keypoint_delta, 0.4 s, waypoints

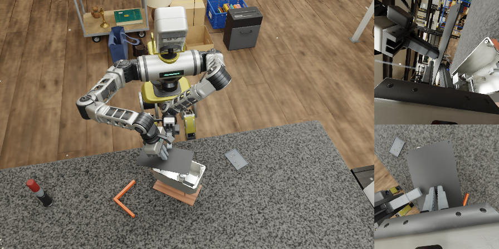R -65 1003 606, 33 94 -7, -21 0 -98, 7. L -48 1016 652, 4 0 -100, 0 100 0, 16. Base. Camera 1316, 2 79 61, 100 -3 0

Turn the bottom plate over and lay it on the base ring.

R518515485500500487500499502 L513490540499512502499512498 B500500500
